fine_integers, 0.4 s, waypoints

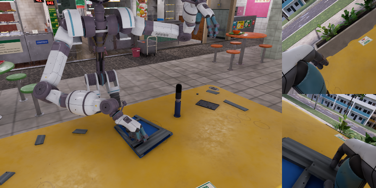R 741 -24 782, 15 23 -96, 91 34 22, 20, tips 25 31 133, 25 87 135, 9 55 79. L 611 476 1299, 0 0 -100, -100 0 0, 119, tips 21 14 152, 30 -130 154, 6 -130 154. Base. Camera 1529 -367 1458, -83 38 -42, 43 90 -3
74147,-2420,78223,-17436,-25700,-4342,1963,2468,3103,13275,2533,8664,13512,858,5549,7891,61096,47631,129946,-22246,22178,39,11900,2138,1351,15194,2994,-12959,15360,581,-13010,15448,0,0,0

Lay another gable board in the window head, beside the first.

74228,-2323,78023,-17086,-25882,-4336,466,2547,3679,13091,2633,8028,13289,860,5551,7881,61105,47634,129921,-22251,22178,37,11900,2138,1350,15194,2994,-12957,15361,581,-13008,15449,16,-8,4
